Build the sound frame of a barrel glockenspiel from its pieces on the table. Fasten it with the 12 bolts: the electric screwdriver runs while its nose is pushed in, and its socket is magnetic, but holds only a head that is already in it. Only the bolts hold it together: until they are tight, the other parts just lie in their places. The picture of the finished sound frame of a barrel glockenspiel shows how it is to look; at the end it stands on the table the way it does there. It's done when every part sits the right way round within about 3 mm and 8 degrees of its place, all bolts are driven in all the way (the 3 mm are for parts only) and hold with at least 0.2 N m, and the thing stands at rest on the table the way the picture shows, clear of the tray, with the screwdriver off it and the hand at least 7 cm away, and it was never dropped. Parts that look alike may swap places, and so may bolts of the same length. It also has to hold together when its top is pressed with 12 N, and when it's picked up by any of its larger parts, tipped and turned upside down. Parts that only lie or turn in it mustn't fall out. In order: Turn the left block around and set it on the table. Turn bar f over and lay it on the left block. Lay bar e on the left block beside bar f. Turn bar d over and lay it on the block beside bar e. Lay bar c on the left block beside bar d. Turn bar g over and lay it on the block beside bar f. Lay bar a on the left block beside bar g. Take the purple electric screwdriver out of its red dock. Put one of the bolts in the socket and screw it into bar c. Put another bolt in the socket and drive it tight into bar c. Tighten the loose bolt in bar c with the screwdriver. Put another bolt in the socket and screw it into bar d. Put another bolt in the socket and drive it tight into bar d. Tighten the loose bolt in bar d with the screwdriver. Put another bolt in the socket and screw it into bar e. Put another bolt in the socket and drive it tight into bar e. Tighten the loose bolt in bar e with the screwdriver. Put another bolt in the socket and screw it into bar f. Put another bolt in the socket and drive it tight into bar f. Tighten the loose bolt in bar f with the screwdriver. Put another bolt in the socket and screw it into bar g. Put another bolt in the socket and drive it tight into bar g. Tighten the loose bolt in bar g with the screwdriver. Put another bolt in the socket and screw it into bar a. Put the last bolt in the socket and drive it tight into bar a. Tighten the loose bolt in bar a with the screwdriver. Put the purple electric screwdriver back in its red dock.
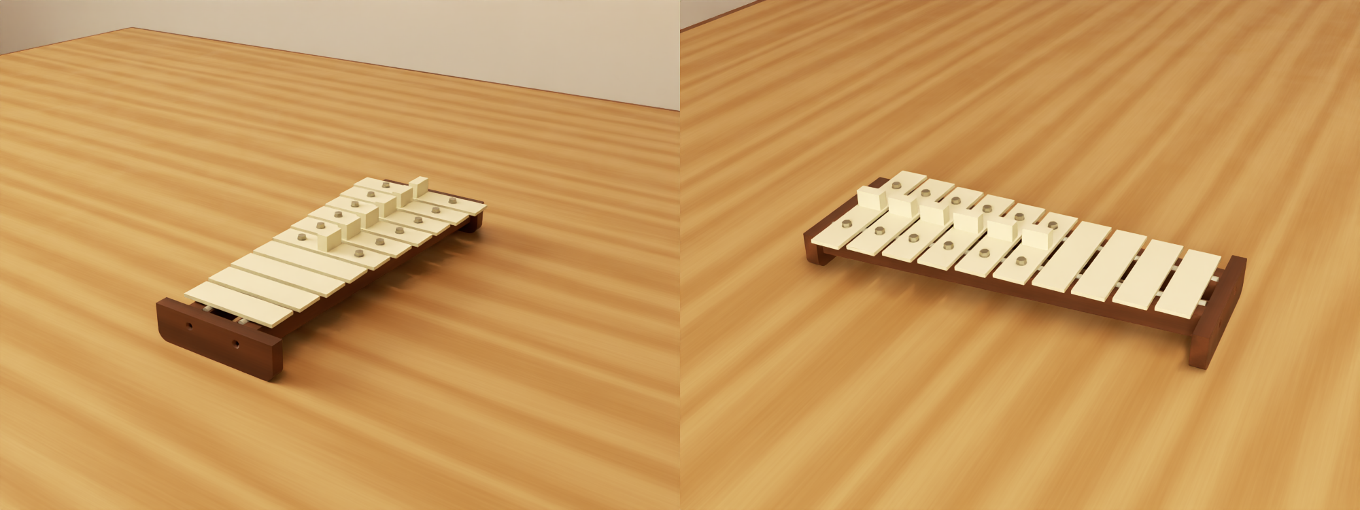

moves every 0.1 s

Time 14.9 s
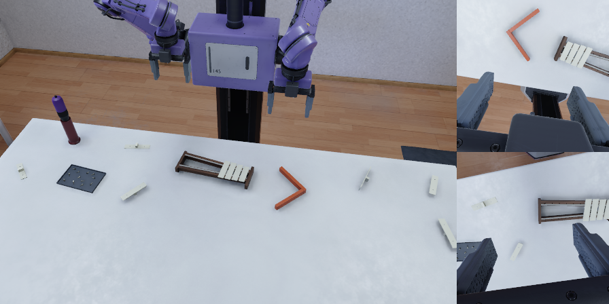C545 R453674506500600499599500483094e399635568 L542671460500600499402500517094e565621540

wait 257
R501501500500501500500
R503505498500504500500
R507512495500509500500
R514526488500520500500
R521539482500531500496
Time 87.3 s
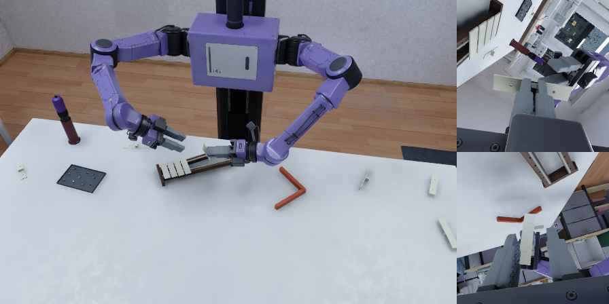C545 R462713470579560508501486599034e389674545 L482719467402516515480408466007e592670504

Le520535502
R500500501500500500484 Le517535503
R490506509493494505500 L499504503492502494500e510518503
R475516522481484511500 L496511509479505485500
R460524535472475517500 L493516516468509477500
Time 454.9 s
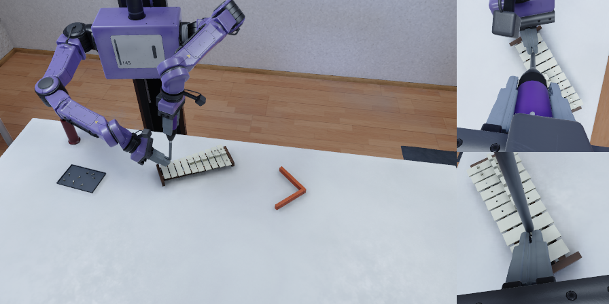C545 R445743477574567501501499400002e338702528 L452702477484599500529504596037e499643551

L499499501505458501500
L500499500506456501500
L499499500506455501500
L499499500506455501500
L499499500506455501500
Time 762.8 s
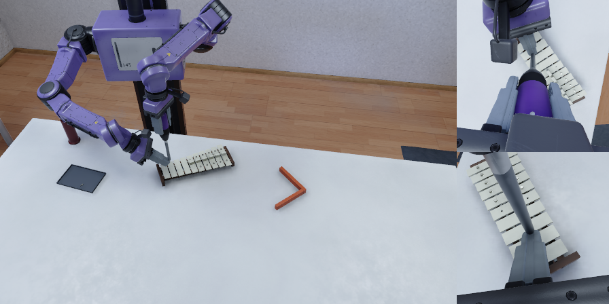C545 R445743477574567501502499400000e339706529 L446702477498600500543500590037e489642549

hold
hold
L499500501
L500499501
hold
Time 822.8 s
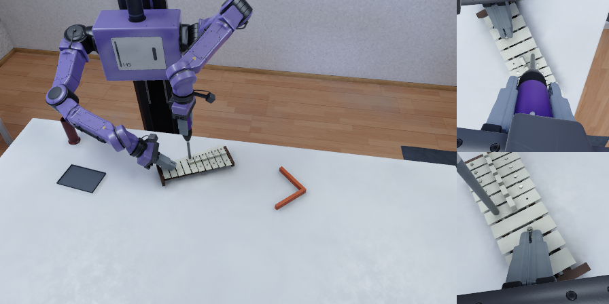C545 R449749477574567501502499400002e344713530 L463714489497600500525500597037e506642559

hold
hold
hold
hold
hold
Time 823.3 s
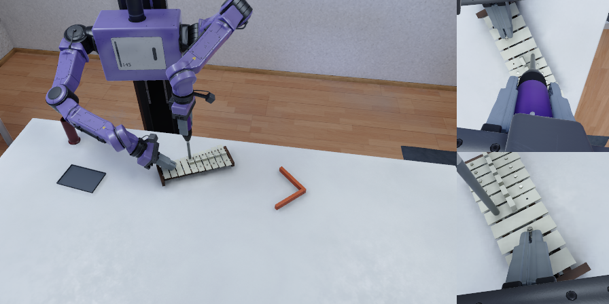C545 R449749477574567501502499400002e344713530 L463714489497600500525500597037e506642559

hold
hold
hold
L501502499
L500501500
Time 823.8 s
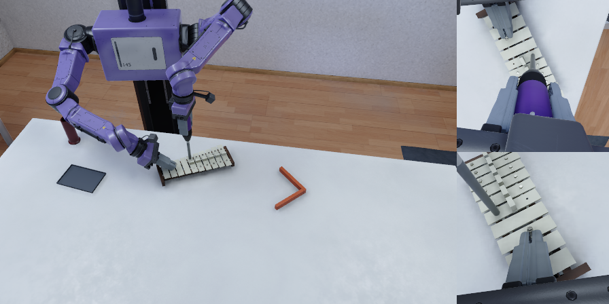C545 R449749477574567501502499400002e344713530 L463714489497600501525500597037e506642559

L500499500
hold
hold
hold
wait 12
L500499499
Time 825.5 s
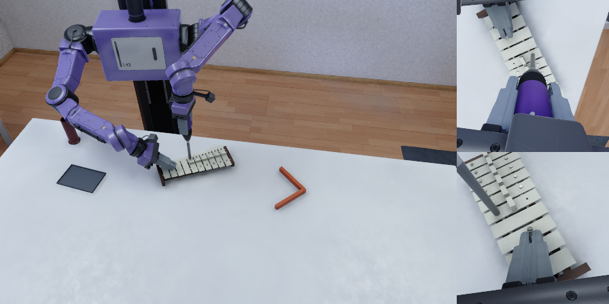C545 R449749477574567501502499400002e344713530 L463714489497600500525501597037e506642560

L500496499
L501490498500501502500
L502481495499503508500
R500502500 L505473490499506516500
R499498500 L509473483498510527500
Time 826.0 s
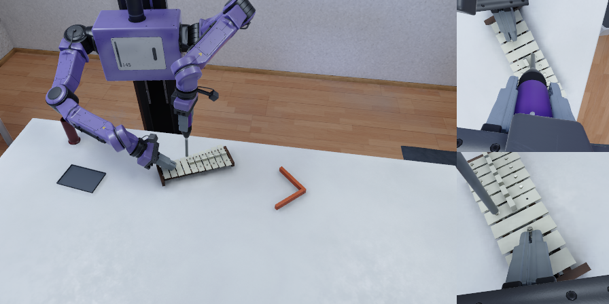C545 R449749477574567501502499400002e344713530 L463708487486599500529504596037e509643561

R495494500 L511476477497512535500
R487488500 L511483476496511534500
R482485500 L507489480496509527500
R485486500 L501497488497505516500
R492490500 L497502494498502508500
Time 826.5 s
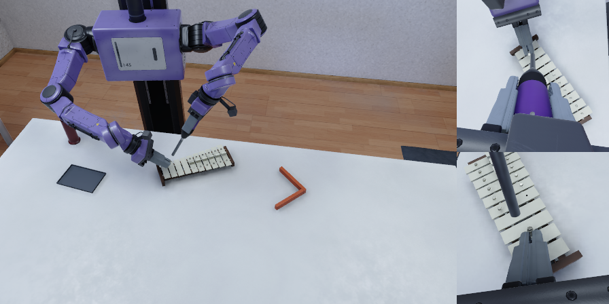C545 R444744477574567501501500400002e339711530 L466703479449586501537521591037e519655560

R499494501 L497504499
R501497501
R501498501 L500501501
L499500500
R500499501
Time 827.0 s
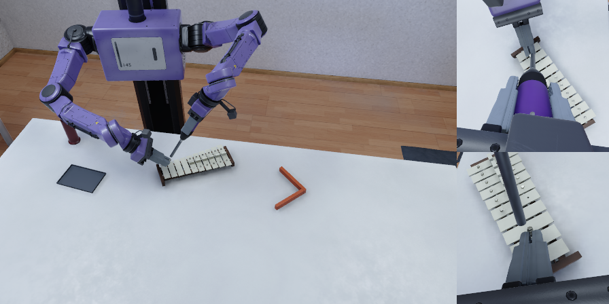C545 R445743477574567501502500400002e339710530 L466704479448585500536522591037e520656559

hold
L500499501
hold
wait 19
L499499500
L498500499500501499500
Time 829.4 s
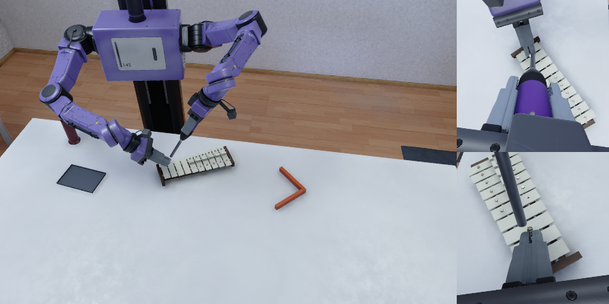C545 R445743477574567501502500400002e339710530 L466704479448585500536522591037e520656559

L497500497500501497500
L495500496500501496500
L495500496500500496500
L496500497
R500498500 L498501499
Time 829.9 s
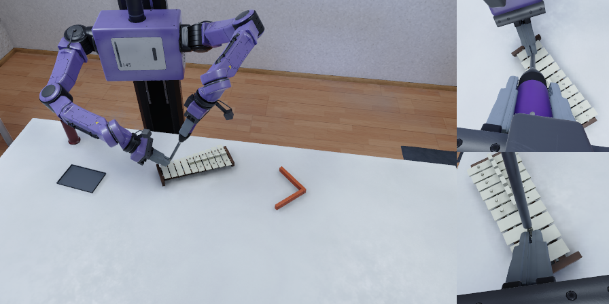C545 R445743477574567501502500400002e339710530 L464705477452588501538520590037e517655557

L499501500
L499502500499500500500
L499502500
L499502502
R500499501 L499501504
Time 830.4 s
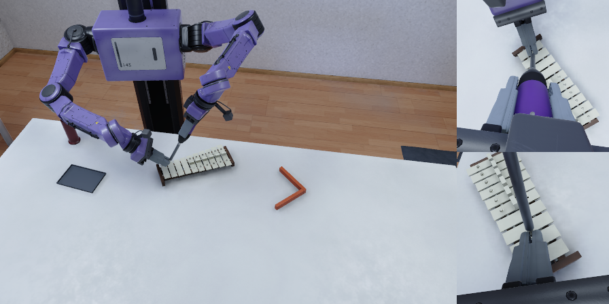C545 R445743477574568501501500400002e339710530 L464706477452588500538521590037e517655557

L498499503
L496498500
L497499497
L498500496
L501501497
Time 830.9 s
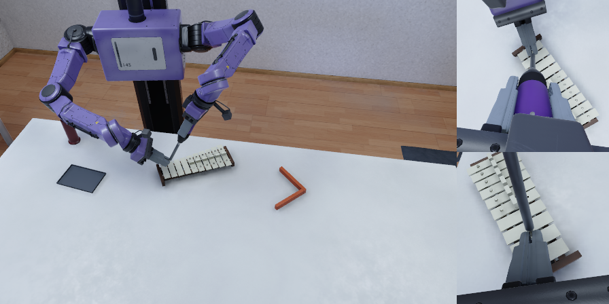C545 R444743477574568501501500400002e339710530 L463706477453588501538520590037e516655557

L503502500
L502501503
L500500504
L497498502
L496498500
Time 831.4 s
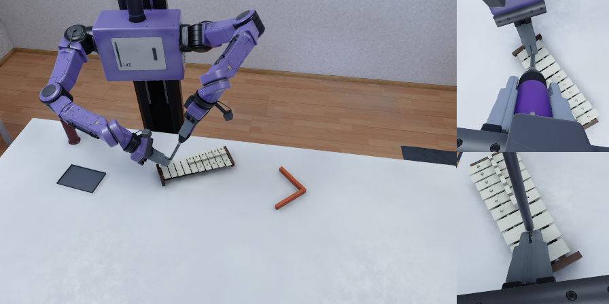C545 R445743477574568501502500400002e339710530 L464706477452588500538521590037e517655557

L497499498
L499500497
hold
L499500500500498500500
L498499501503492500500
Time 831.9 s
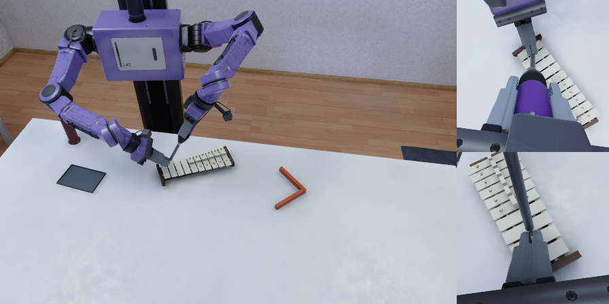C545 R445743477574568501501500400002e339710530 L464706477453588501538520590037e516655556

L498499501507483500500e500497502
L498499501513473500500
L498499500517466500500
L499499500519461500500
L499499500519459500500
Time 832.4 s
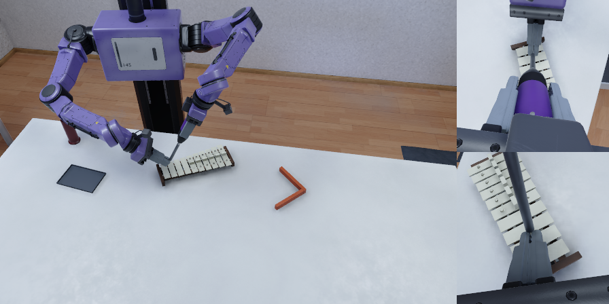C545 R445743477574567501502500400001e339710530 L463706477453588499502502600037e514652557

L499499500519459501500
L500499500519459501500
L500500500520460501500
L500500500519462501500
L500499500514470501500
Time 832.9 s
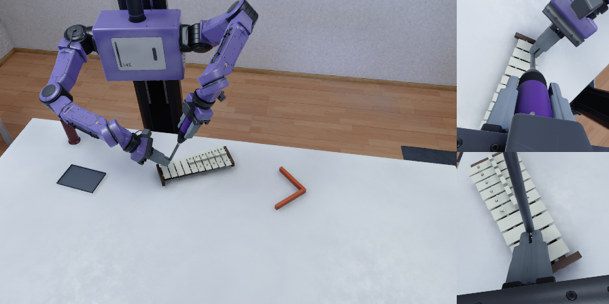C545 R445743477574567501502500400002e339710530 L463706477453588497447475581037e510646559

L500499500509481500500
L500499500504491500500
hold
hold
hold
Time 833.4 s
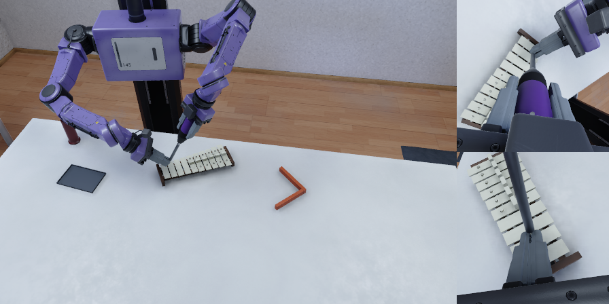C545 R445743477574567501501500400001e339710530 L463706477454589496435468569037e509645559

hold
hold
hold
hold
hold
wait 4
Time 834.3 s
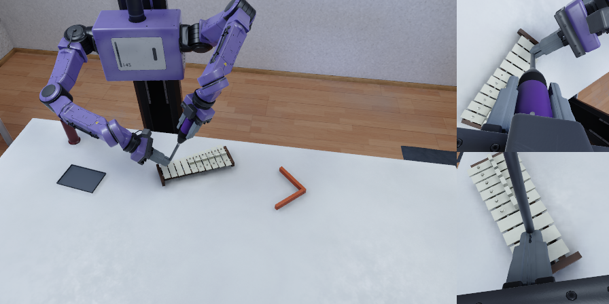C545 R445743477574567501501500400001e339710530 L463706477454588496435468569037e509645559

hold
hold
hold
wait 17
L500498501499499500500
hold
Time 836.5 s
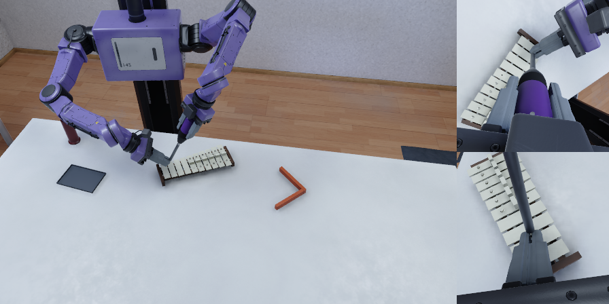C545 R445743477574567501502500400002e339710530 L463706477454589496435469569037e509645559

hold
L500499500
hold
hold
hold
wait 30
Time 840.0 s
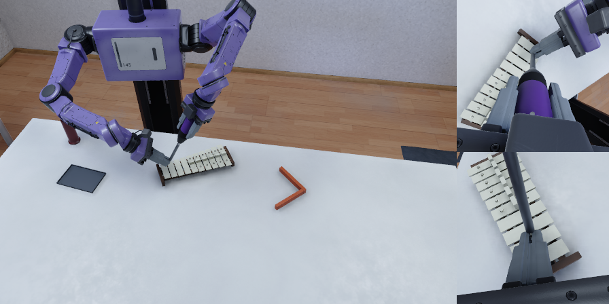C545 R445743477574567501501500400002e339710530 L463706477454588496434469569037e509645559

R500500501500500500515
R500500501500500500507
hold
L500498500500500500500
hold
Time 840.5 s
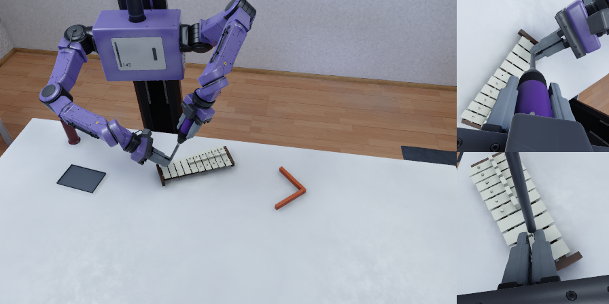C545 R445743477574567501501500400007e339710530 L463706477454589495434469569037e509644560

hold
R498499500
R495498500
R492496500
R489495499 L500499501500501498500
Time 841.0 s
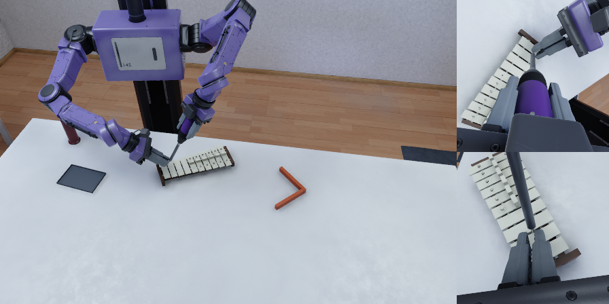C545 R443742477574567501501500400007e338710530 L463706477454589496434469569037e509644559

R490496499 L501498500499503492500
R493497500 L502498498498508481500e478489493
L503498496497511472500
L503498495497514467500
L504500496498512470500
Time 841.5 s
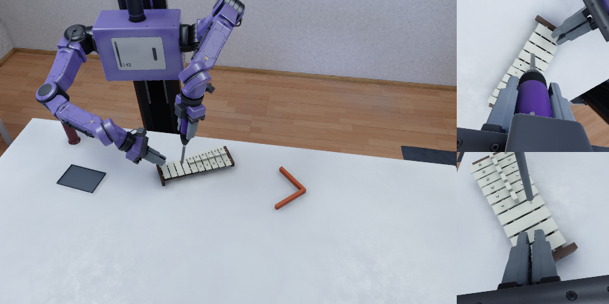C545 R441742477574567501501500400007e336709530 L464706476483599497438491578037e500640557

L505505500499508479500
R504500500500500500493 L506510502499504489500
R510501500 L506511504
R518502501 L504508504500501499500
R523503501 L503504503
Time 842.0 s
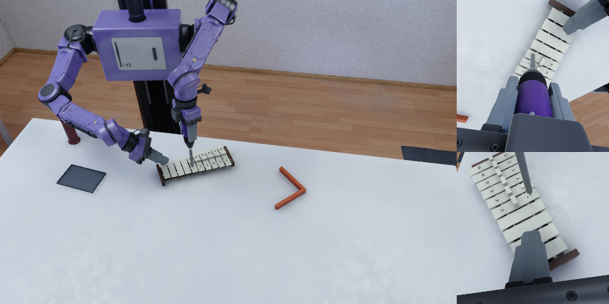C545 R444742477574567501502500400000e338709530 L467710477497600497441501581037e494638556

R522505502
R515509501 L500501501
R507513501
R501513500
R499512500
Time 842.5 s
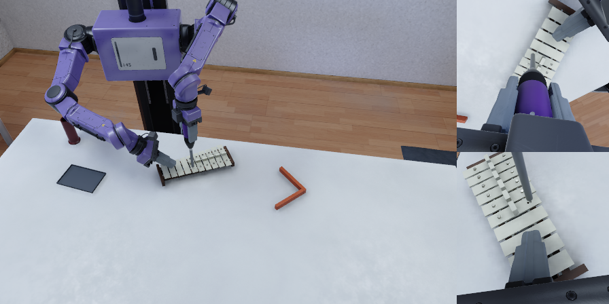C545 R449746477574567501501500400000e344711530 L467711477497600497441500581037e494638556

R500509500
R500507501
R500505501
R500504501
R500503500
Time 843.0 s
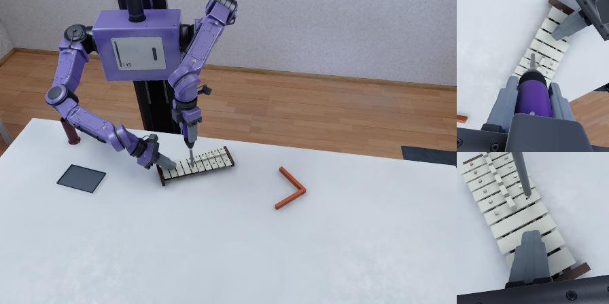C545 R449749477574567501501500400000e344712530 L467711477497600497441500581037e494638556

hold
hold
hold
hold
hold
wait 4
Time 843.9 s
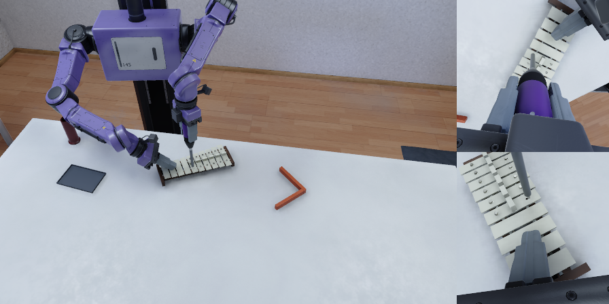C545 R449749477574567501502500400000e344712530 L467711477497600497441500581037e494638556

hold
hold
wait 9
L501499500
L501500501
L502500502
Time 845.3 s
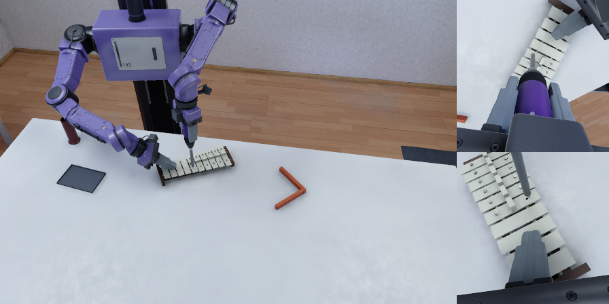C545 R449749477574567501502500400000e344712530 L467711477497600497441500581037e494638556

L502501503
L503501503
L502501502
L502501501
L500501500
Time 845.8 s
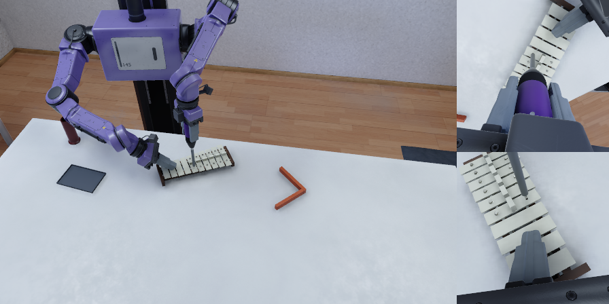C545 R449749477574567501502500400000e344712530 L468711478497600497441500581037e495638556

L500501500
L501501499
L502501499
L501500501
L500500503
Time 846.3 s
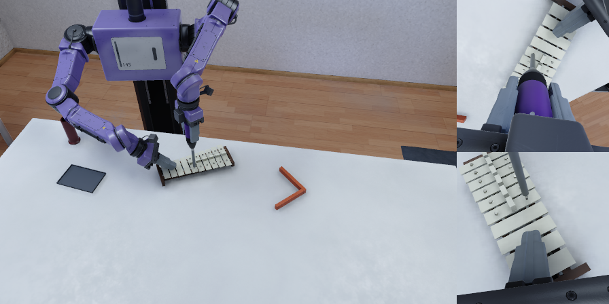C545 R449749477574567501502500400000e344712530 L468712478497600497441501581037e495638556

L497500502
L495500499
L497500496
L500500495
L504500497
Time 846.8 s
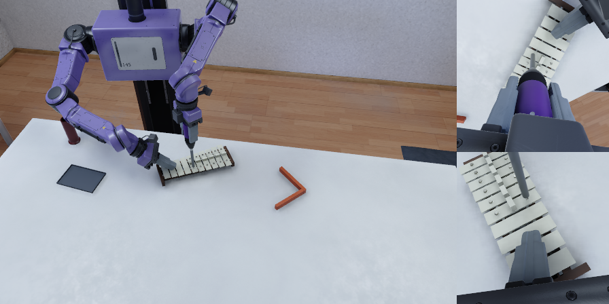C545 R449749477574567501502500400000e344712530 L467712477497600498441500581037e494638556

L505500499
L504500502
L501500503
L498500502
L497501500
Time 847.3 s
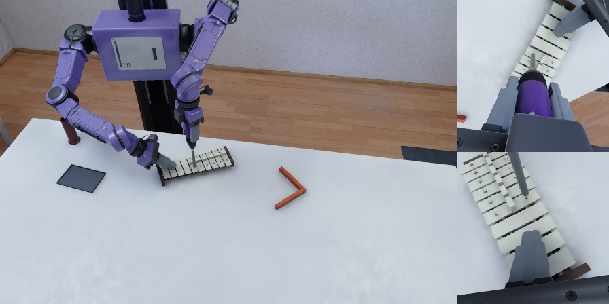C545 R449749477574567501502500400000e344712530 L468712478497600497441501581037e495638557

hold
L499502499
hold
hold
hold
hold
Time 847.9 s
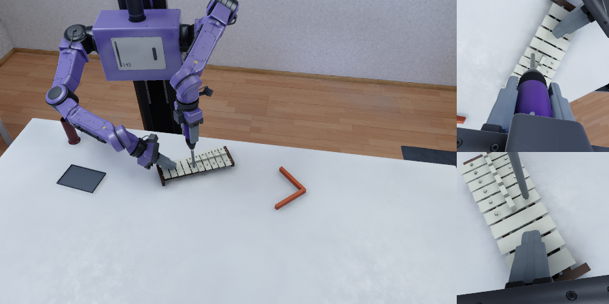C545 R449749477574567501502500400000e344712530 L468713478497600497441500581037e495638556

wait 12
L499499499
L499500499
hold
L500501499
hold
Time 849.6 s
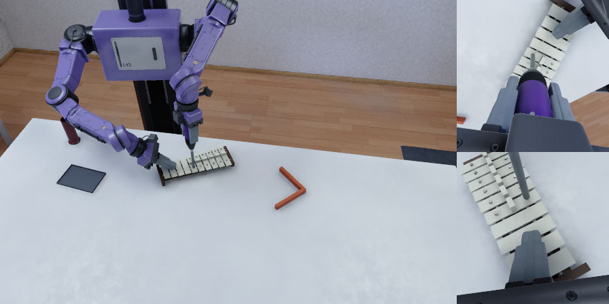C545 R449749477574567501502500400000e344712530 L467713478497600497441500581037e494638556

L501500499
L501500501
L501500502
L499500503
L496500501
